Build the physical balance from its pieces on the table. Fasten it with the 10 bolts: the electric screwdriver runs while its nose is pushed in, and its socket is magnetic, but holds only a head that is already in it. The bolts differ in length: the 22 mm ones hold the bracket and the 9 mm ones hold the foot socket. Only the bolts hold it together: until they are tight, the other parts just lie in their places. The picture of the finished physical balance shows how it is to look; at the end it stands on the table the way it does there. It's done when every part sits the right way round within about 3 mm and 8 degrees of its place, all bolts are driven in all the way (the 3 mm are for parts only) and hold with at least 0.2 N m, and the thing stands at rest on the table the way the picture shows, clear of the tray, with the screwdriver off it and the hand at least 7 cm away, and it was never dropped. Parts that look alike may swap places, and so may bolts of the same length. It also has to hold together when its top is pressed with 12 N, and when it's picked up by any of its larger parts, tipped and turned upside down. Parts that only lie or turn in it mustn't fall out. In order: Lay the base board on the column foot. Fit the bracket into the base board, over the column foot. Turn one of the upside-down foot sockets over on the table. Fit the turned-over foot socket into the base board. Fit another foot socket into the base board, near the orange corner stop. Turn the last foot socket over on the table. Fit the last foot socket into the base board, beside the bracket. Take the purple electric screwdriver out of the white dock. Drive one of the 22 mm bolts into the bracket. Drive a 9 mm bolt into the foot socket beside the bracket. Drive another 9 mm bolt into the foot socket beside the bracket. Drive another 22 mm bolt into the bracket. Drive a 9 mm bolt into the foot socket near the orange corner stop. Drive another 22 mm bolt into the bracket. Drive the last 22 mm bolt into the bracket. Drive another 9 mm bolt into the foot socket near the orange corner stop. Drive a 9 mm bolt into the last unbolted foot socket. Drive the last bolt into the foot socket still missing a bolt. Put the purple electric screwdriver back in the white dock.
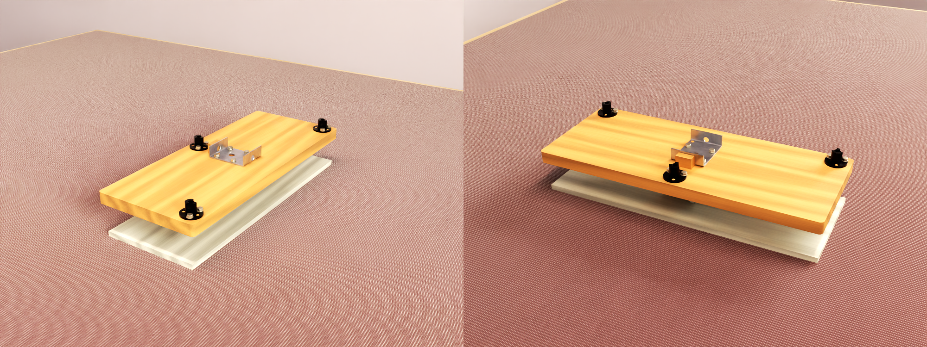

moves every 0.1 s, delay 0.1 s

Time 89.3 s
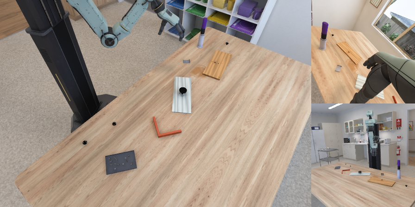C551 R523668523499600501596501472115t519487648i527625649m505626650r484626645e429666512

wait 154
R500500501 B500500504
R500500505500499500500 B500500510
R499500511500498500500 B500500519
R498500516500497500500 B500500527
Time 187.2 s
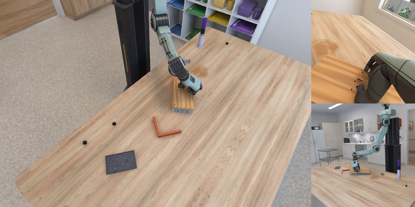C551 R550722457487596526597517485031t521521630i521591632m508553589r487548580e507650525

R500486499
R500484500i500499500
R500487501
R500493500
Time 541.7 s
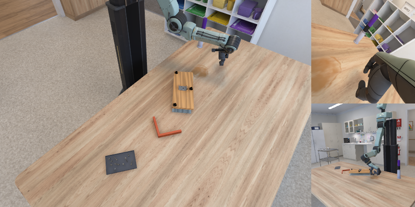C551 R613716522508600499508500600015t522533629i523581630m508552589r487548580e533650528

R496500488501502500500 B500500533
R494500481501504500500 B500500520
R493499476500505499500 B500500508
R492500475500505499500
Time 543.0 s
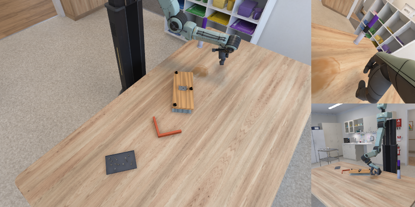C551 R611716518509600500511499599015t522533629i523581630m508552589r487548580e532650527

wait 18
Ri500500501
Rt500496506i499505508m499500506r500500502
Rt500484516i500520518m498506527r499499519
Rt501471520i501535518m497533552r498516549
Rt499465513i503532510m499560552r497552561
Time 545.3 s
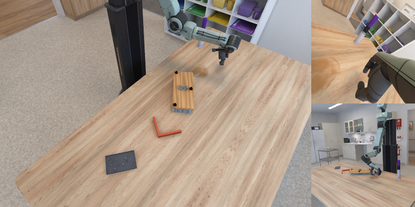C551 R611716518509600500511499599033t522522640i522596645m506553608r486546592e532650527

Rt499472503i502520500m501566530r498570545
Rt497485498i504509498m499543507r499555516
Rt498492498m499519499
Rm499506500r500514497
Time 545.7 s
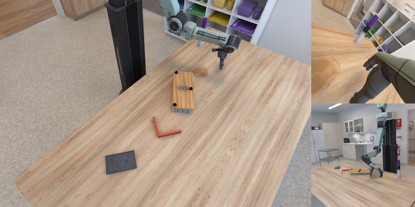C551 R611716518509600500511499599112t520490648i526620650m506622650r484615647e532650527

hold
Rr500506499
R498495506498502498500
R495488513496504495500
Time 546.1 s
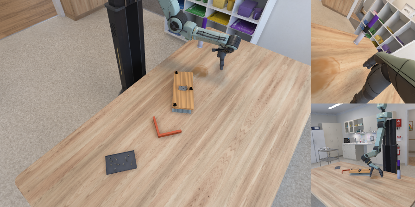C551 R611716518509600500511499599115t520486647i527621650m505626650r484626645e531652528

R492483518494505494500
R492480521493506493500
R492479523493507492500
R491479524493507492500
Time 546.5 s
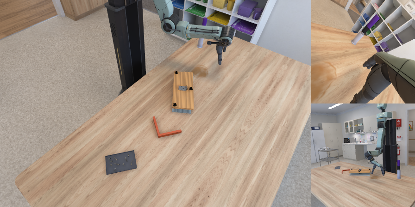C551 R608708526519598489520507598115t520487647i527621650m505626650r484626645e517659538

R491478526492507491500
R491474529491508490500
R490472531490509489500
R489472531490509489500
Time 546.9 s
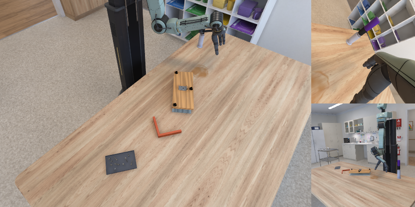C551 R605697537530592473533516593115t520487647i527621650m505626650r484626645e501663547

R489472531490509489500
R490473530490509489500
R491474529491509490500
R492477528491508490500
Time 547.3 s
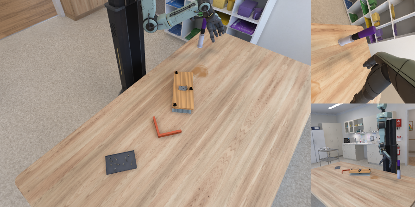C551 R600684550539580455550523584115t520487647i527621650m505626650r484626645e488665551

R492481527491507491500
R491484526492507491500
R492488525492507491500
R493491526492507491500
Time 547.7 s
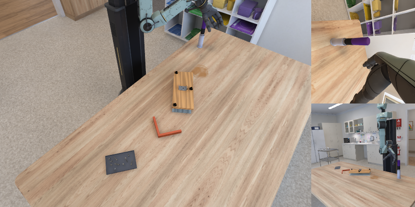C551 R597676561543567440563526573115t520487647i527621650m505626650r484626645e483664550

R493492526492507492500
R493491526491507491500
R493494526491508491500
R493500528491508490500
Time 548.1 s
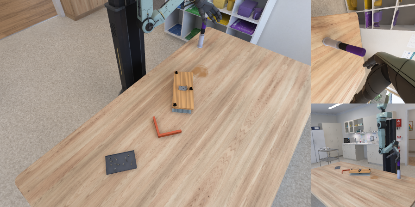C551 R593671572543552426575525562115t520487647i527621650m505626650r484626645e485665550

R492505530490508490500
R491511531490509490500
R491516531490509490500
R493520529490508490500
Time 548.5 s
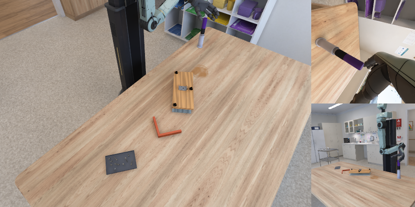C551 R589674584539534414586520547115t520487647i527621650m505626650r484626645e490664556

R495523526491508491500
R495525522493507492500
R495526520494506493500
R495526518494506494500
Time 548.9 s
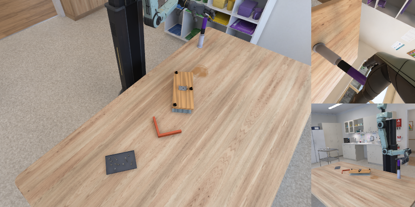C551 R586683595532517407593513534115t520487647i527621650m505626650r484626645e496663567

R496525516495505495500
R497523514495504496500
R497522513496504496500
R497518511497503497500
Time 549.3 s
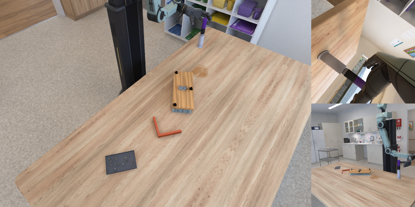C551 R584694602525505403596507526115t520487647i527621650m505626650r484626645e502659579

R498509506499502499500
hold
R500500499
hold
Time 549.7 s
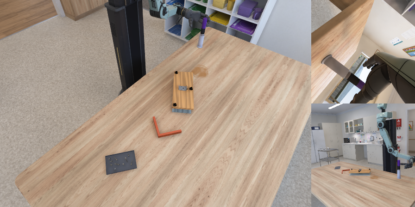C551 R583697604523503403597505523115t520487647i527621650m505626650r484626645e503658583

hold
hold
hold
hold
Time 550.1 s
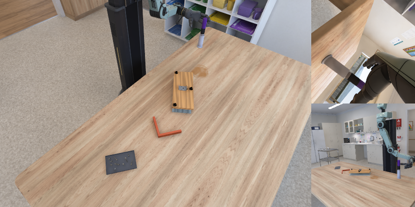C551 R583697604523503403597506523115t520487647i527621650m505626650r484626645e503658582

hold
hold
hold
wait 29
R500500498
